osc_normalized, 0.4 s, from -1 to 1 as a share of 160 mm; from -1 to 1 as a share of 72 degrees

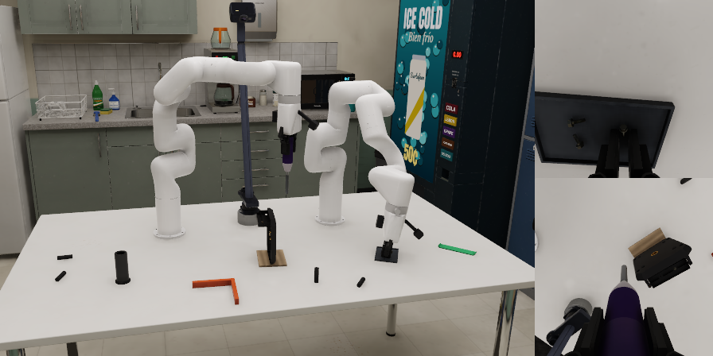R 311 78 387, 0 0 -100, 75 -66 0, 35. L 449 403 30, -5 -13 -99, 92 -39 0, 8. Camera 1999 -380 785, -94 21 -28, 22 98 0

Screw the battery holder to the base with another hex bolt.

[0.000, 0.000, 0.000, 0.000, 0.000, 0.000, 1.00, 0.000, -0.003, 0.000, 0.000, 0.000, 0.000, 1.00]
